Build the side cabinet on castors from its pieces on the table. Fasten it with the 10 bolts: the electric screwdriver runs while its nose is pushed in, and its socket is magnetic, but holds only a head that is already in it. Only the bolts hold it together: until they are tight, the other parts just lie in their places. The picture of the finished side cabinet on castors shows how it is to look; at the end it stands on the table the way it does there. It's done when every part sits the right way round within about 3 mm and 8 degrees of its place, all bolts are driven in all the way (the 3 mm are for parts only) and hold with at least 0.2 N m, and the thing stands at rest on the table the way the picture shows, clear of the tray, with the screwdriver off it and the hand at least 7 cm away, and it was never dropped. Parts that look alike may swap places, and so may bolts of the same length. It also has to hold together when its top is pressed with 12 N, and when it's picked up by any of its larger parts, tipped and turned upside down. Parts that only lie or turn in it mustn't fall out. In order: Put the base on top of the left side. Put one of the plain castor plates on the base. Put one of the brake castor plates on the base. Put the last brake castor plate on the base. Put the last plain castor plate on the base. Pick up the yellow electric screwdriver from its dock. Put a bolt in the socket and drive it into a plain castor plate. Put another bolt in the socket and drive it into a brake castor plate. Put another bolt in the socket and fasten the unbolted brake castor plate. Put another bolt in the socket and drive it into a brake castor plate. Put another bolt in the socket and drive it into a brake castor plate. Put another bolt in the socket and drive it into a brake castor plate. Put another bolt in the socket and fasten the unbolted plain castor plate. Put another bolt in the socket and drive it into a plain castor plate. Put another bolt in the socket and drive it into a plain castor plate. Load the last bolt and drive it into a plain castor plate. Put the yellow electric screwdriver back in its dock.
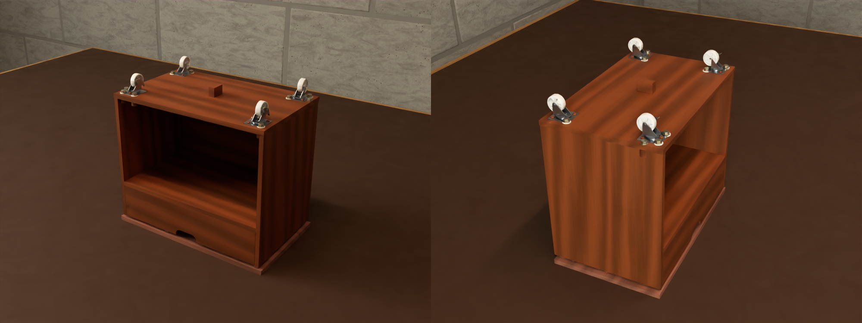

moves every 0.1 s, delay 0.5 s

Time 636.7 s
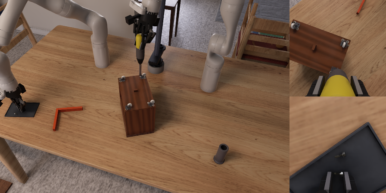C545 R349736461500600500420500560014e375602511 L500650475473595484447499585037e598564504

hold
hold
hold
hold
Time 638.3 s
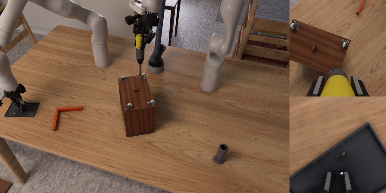C545 R349736461500600500420500560014e375602511 L500650475473595485447499585037e598564504

R500500500500500500514
R500500500500500500506
hold
hold
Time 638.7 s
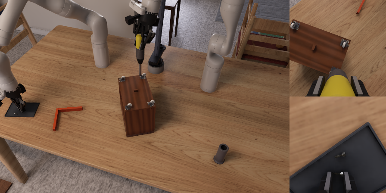C545 R349736461500600500420500560014e375602511 L500650475473595485447499585037e598564504

hold
R500498500
R500496501
R500493500500503500500
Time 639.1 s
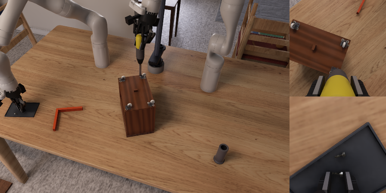C545 R349736461500600500420500560029e375602511 L500650475473595484447499585037e598564504

R501491500500508500500
R501491499500515500500
R500494500500522499489
R500497500500526499500
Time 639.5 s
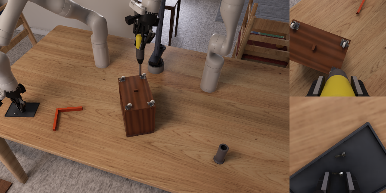C545 R349736461500600500420500560021e375602511 L500650475473595484447499585037e598564504

R500497498500527500500
R500497497500528500500
R500497498501528500500
R500497498501528500500e508498493
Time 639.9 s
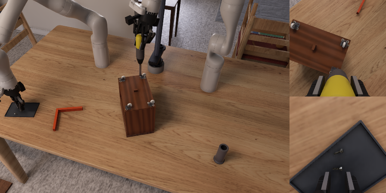C545 R349733461500600500428500569021e378599511 L500650475473595484447499585037e598564504

R501497497500527500500
R500498499500527500500
R501497497500527500500
R501498497501528500500
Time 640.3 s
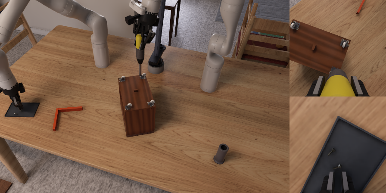C545 R349731460500600500462501592009e382598508 L500650475473595484447499585037e598564504

R500498497500527500500
R501499497500526500500
R500500498500524500500
R500501498500518500500
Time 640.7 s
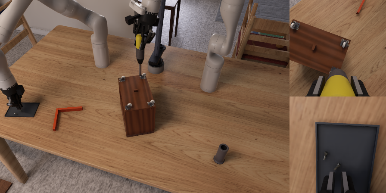C545 R349730459500600500503500600009e385597505 L500650475473595484447499585037e598564504

R499502500501512500500
hold
R501500499500501500500
hold
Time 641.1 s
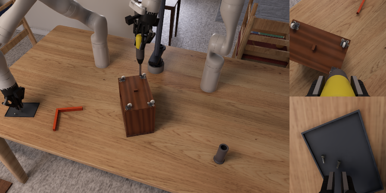C545 R349729458500600500538500592009e389597501 L500650475473595484447499585037e598564504

R500500500
hold
hold
hold
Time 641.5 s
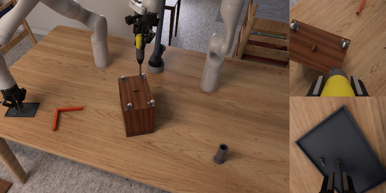C545 R350730458500600500560499580009e391598499 L500650475473595484447499585037e598564504

hold
hold
hold
hold
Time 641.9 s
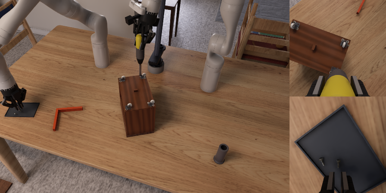C545 R350730458500600500560500580009e391598499 L500650475473595484447499585037e598564504

hold
hold
hold
hold
